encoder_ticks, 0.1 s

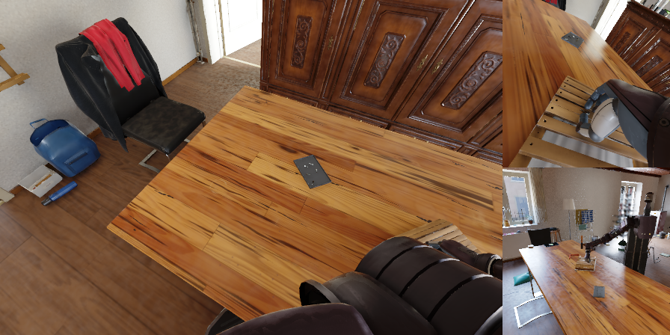R joints -40 34 62 52 95 -68 -75, 60 -575 63, 5 20 -98, 97 -24 0, 3, tips 15 28 90, 15 51 91, 5 37 62, -8 33 55, -18 33 50. Torso joints 781. Base. Head -24 53. Camera 116 -34 734, 55 -24 -80, -41 -91 0
1597,2435,2759,2638,3130,1271,1197,3,15,28,90,15,51,91,5,37,62,-8,33,55,-18,33,50,781,0,0,2048,1775,2652

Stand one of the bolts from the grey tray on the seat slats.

1600,2435,2758,2634,3130,1271,1194,0,15,33,88,15,47,89,5,37,60,-8,33,52,-18,33,48,781,0,0,2048,1775,2652
